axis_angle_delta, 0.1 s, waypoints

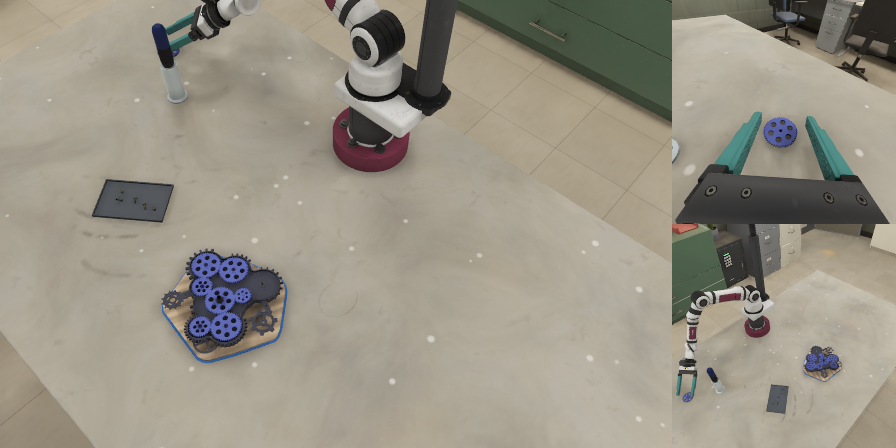R 111 -579 36, 57 -65 -49, -75 -66 0, 65. Camera 731 574 1024, -42 -39 -82, -68 73 0

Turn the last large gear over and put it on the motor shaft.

rotation: 0.39 0.72 -0.57 0.4
